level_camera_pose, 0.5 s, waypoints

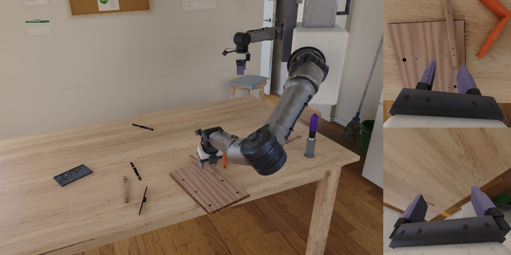R 266 454 1689, 0 100 0, 25 0 97, 94. L 38 685 1080, -12 91 40, 96 -1 30, 46. Base. Camera 763, -2 43 90, 100 4 0
R566614672500600500525500597094 L510671520488591540596499530046 B500500500

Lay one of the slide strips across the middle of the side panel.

L502671540499600500581500559046
